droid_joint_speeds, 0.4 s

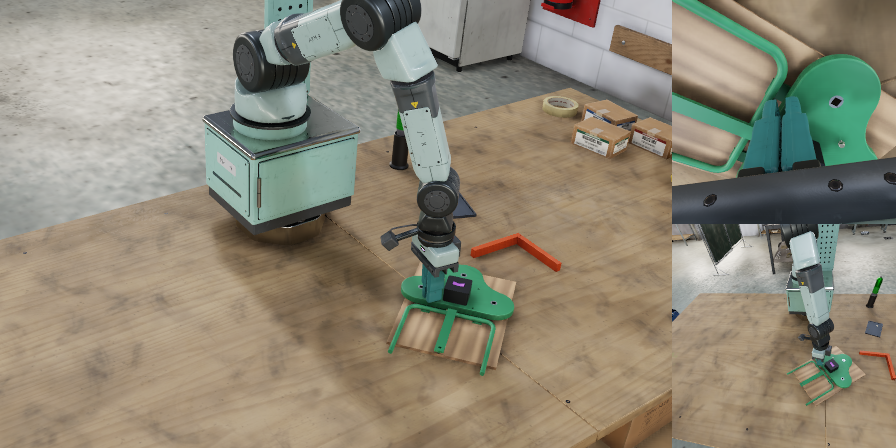R joints 1 54 16 114 -37 15 -32, 419 74 801, 1 7 -100, -98 22 0, 6. Camera 1353 -860 1736, -68 51 -52, 57 82 5

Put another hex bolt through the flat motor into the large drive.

[-0.01, 0.01, -0.02, 0.00, -0.01, -0.02, 0.01, 1.00]
